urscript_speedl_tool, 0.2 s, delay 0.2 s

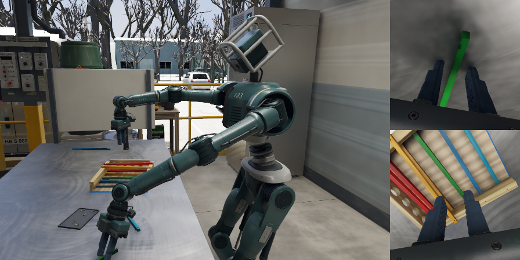R -377 396 1426, -1 100 0, -34 -1 -94, 24. L -290 610 815, -26 91 -32, 77 -1 -64, 29. Base. Camera 1387, 0 22 97, 100 -1 0

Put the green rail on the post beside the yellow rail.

speedl(in_tool([0.000, 0.000, 0.000, 0.00, 0.00, 0.00]), a=5) # right
rq_move(200) # right
speedl(in_tool([0.000, 0.000, 0.000, 0.00, 0.00, 0.00]), a=5) # left
rq_move(255) # left
set_base([0.000, 0.000, 0.00])
